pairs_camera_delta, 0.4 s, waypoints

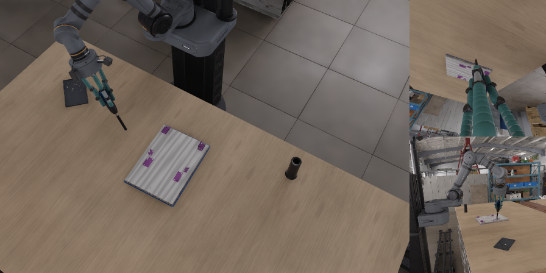R -358 -131 1591, 33 73 60, -47 -42 78, 30. Base. Camera 1475, 2 -54 -84

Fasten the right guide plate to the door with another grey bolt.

position x=+124 y=+91 z=-61 rotation rx=+12.2 ry=-8.5 rz=+6.7 grip=-21 | base forward=+0 left=+0 turn_left=+0.0
